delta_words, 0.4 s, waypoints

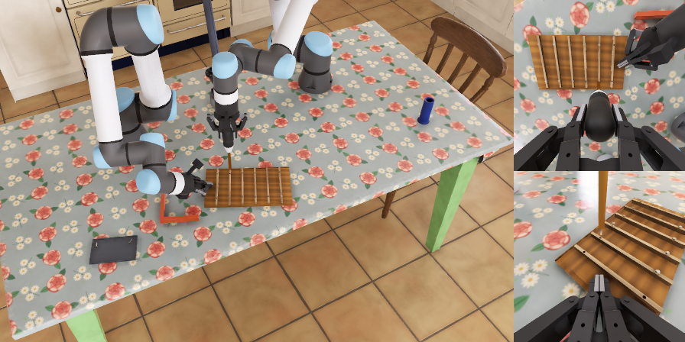R -197 1359 1194, 58 64 51, 66 -1 -75, 0. L -114 1172 1261, -2 100 -3, -100 -2 -3, 36. Camera 2151, -1 73 68, 100 1 0

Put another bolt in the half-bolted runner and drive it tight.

R down 4 away 1 tipaway 0 L left 1 down 1 close 9
